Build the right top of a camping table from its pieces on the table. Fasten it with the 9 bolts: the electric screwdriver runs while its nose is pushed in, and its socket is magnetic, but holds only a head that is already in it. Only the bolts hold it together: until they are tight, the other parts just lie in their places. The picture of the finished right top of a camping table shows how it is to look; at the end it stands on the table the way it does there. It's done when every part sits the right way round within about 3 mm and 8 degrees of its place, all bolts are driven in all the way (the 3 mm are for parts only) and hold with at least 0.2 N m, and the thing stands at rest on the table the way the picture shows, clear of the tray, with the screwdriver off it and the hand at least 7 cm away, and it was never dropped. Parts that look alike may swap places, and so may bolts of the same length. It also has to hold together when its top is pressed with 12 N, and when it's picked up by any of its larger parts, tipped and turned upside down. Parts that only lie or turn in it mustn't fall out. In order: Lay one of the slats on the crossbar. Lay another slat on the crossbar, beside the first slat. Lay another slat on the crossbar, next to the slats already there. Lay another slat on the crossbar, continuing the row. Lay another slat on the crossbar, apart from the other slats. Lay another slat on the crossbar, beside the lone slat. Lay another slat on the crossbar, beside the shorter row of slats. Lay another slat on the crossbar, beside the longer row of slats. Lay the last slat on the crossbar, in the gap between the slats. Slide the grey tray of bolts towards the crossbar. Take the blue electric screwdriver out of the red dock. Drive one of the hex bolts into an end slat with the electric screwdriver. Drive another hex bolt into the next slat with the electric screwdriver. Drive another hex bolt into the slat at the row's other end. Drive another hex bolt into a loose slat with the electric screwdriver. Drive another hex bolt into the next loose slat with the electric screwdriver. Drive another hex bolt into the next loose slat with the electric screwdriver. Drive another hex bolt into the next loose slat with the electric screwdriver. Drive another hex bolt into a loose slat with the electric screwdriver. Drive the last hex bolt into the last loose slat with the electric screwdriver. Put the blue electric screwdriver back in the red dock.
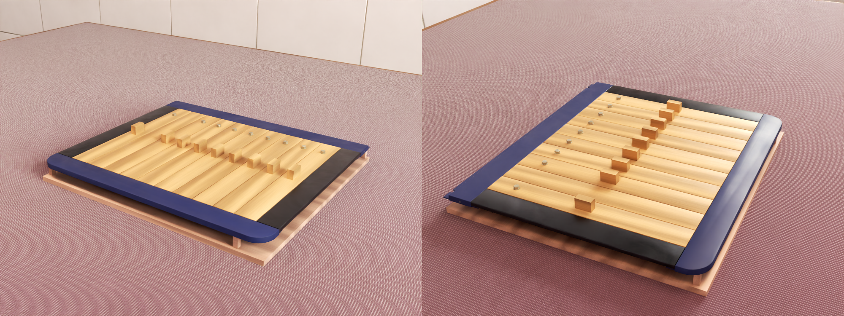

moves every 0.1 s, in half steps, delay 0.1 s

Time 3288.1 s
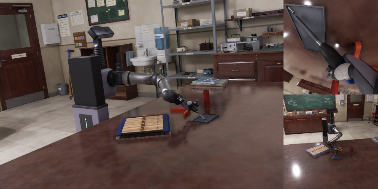C512 R573612687598490518505596527000t512550597i517540599m504530599r491538595e520579749

R502508496
R501504497
hold
hold
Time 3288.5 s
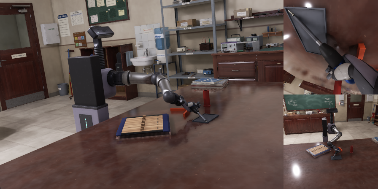C512 R574614686598490516505596527000t512550597i517540599m504530599r491538595e520578748

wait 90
R497496502
hold
R496496500
hold
hold
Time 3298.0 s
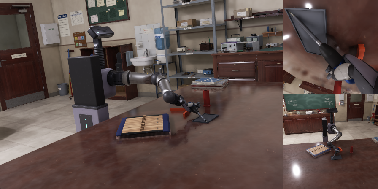C512 R574614686598490516505596527000t512550597i517540599m504530599r491538595e520578748

R498498501
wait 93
R501498502
hold
hold
R500498500
hold
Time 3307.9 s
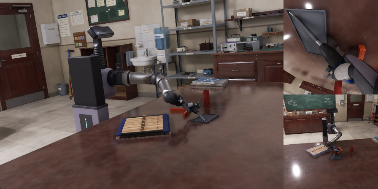C512 R574614685598490515505596527000t512550597i517540599m504530599r491539595e519578748

R499498498
hold
R502498499
R502496499
